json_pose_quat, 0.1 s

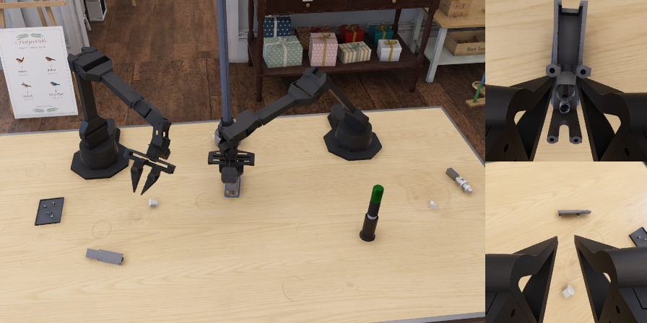R 411 -290 164, 52 -40 -75, -40 -89 20, 21. L 245 -4 47, -21 3 -98, 16 99 0, 26. Camera 1480 -94 1152, -76 8 -64, 10 99 0
{"right": {"position": [0.411, -0.290, 0.164], "rotation": [0.162, 0.921, -0.164, 0.313], "gripper": 0.021}, "left": {"position": [0.245, -0.004, 0.047], "rotation": [0.107, -0.081, -0.991, -0.008], "gripper": 0.026}}

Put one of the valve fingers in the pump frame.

{"right": {"position": [0.411, -0.289, 0.164], "rotation": [0.160, 0.921, -0.167, 0.312]}, "left": {"gripper": 0.035}}
